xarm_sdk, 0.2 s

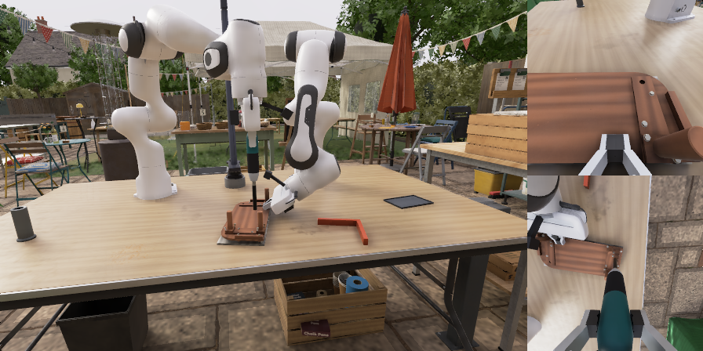R 583 33 289, 0 1 -100, 100 -7 0, 31. L 394 94 34, -21 -83 -52, -97 24 -1, 0. Camera 1301 -38 380, -96 13 -25, 14 99 -3
right.set_servo_cartesian([582.8, 33.4, 289.5, -179.9, -0.7, 86.2])
right.set_gripper_position(332)
left.set_servo_cartesian([394.4, 94.4, 34.5, -179.4, -58.4, -104.6])
left.set_gripper_position(0)

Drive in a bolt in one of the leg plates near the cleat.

right.set_servo_cartesian([581.4, 33.2, 286.4, -179.9, -0.7, 84.7])
right.set_gripper_position(229)
left.set_servo_cartesian([392.7, 94.8, 28.5, -179.9, -58.0, -104.2])
left.set_gripper_position(1)
